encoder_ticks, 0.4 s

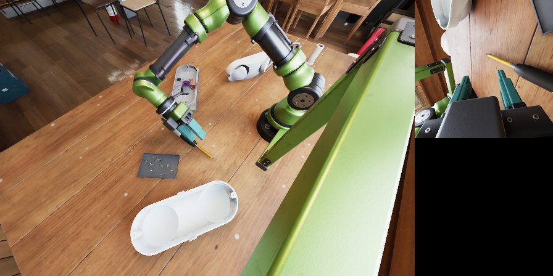R joints -10 52 49 89 -38 106 -81, 202 294 103, -71 -13 -69, 65 23 -72, 50. Camera 21 451 527, 30 -36 -88, -77 -64 0
1932,2640,2603,3057,1615,3258,1122,50

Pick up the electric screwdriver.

1875,2674,2491,2953,1623,3384,1324,50
